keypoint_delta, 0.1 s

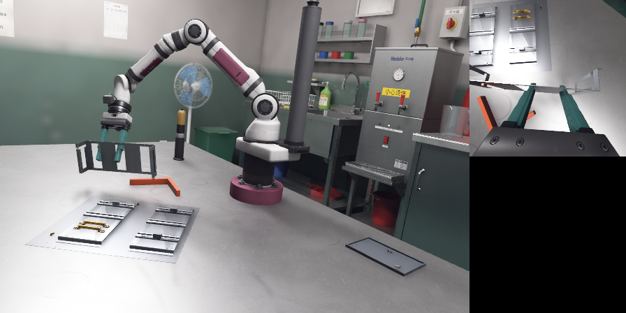R -351 277 1046, -3 88 -48, -98 8 20, 48. Camera 376, 2 22 98, 100 -10 0

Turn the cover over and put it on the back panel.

R519480463505507520531518532
